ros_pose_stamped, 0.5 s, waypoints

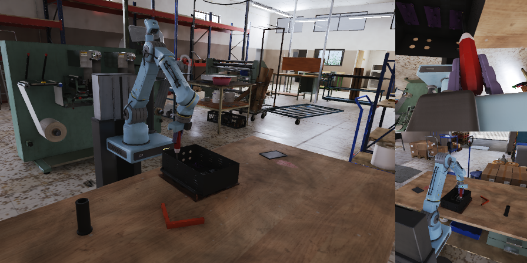R 504 -48 204, -20 -5 -98, 25 -97 0, 27. Base. Camera 1338 -778 559, -67 69 -28, 70 71 4
pose: {position: {x: 0.5041, y: -0.0481, z: 0.2035}, orientation: {x: 0.986, y: 0.128, z: -0.105, w: 0.012}}
gripper: {position: 0.0267}
base: {forward: 0.0000, left: 0.0000, turn_left: 0.000}

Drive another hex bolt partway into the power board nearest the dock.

pose: {position: {x: 0.5040, y: -0.0480, z: 0.1951}, orientation: {x: 0.986, y: 0.127, z: -0.104, w: 0.013}}
gripper: {position: 0.0003}
base: {forward: 0.0000, left: -0.0001, turn_left: 0.000}
